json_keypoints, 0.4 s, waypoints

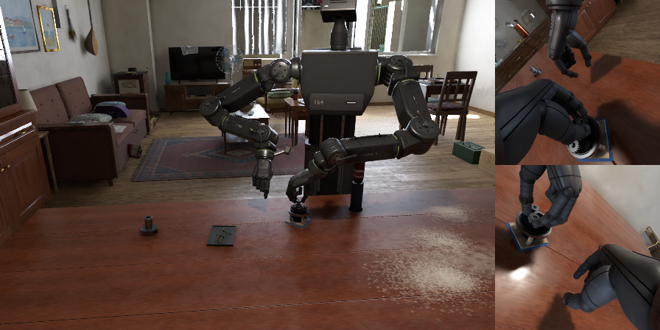R 367 -230 65, 0 0 -100, 100 0 0, 15, tips 12 20 104, 13 59 105, 6 37 62, -8 34 55, -18 33 50. L 414 -117 72, -7 -2 -100, 1 100 -2, 12, tips 13 -25 104, 20 -49 105, 5 -51 105, -8 -35 50, -18 -34 45. Base. Camera 1532 -79 582, -93 -17 -33, -18 98 -1
{"right": {"points": [367.7, -229.8, 185.4, 349.8, -229.9, 65.5, 384.7, -229.8, 65.3], "thumb": [12.5, 20.4, 104.3], "index": [12.8, 58.7, 105.2], "middle": [5.6, 37.0, 62.5], "ring": [-8.0, 33.6, 55.0], "little": [-18.1, 33.0, 49.7]}, "left": {"points": [422.6, -114.6, 191.6, 414.1, -101.3, 71.6, 413.9, -133.1, 72.3], "thumb": [12.7, -25.4, 104.3], "index": [19.9, -48.7, 105.3], "middle": [4.9, -50.9, 105.3], "ring": [-8.2, -35.3, 50.1], "little": [-17.7, -34.3, 45.4]}, "base": [0.0, 0.0, 0.000]}

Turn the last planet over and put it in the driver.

{"right": {"points": [367.6, -229.8, 185.4, 349.7, -229.9, 65.5, 384.7, -229.9, 65.4], "thumb": [12.6, 20.6, 104.3], "index": [13.2, 58.5, 105.2], "middle": [5.5, 36.2, 62.1], "little": [-18.0, 33.1, 49.7]}, "left": {"points": [428.7, -114.0, 190.2, 415.9, -107.1, 70.6, 412.7, -126.8, 71.5], "thumb": [13.0, -30.6, 103.1], "index": [19.2, -46.4, 104.8], "middle": [5.6, -47.8, 104.2], "ring": [-8.3, -34.7, 49.7], "little": [-17.2, -33.5, 45.2]}, "base": [0.1, -0.1, 0.000]}
